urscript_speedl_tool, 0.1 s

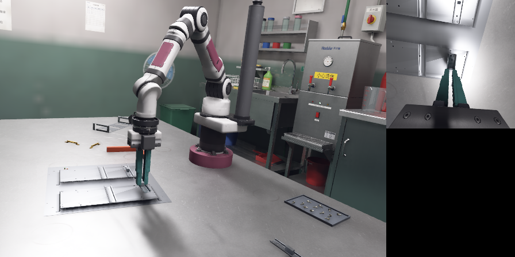R -107 327 754, 1 100 -1, 89 0 45, 7. Camera 376, 2 22 98, 100 -10 0

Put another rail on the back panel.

speedl(in_tool([0.017, -0.008, 0.023, -0.01, 0.00, 0.11]), a=5)
rq_move(241)
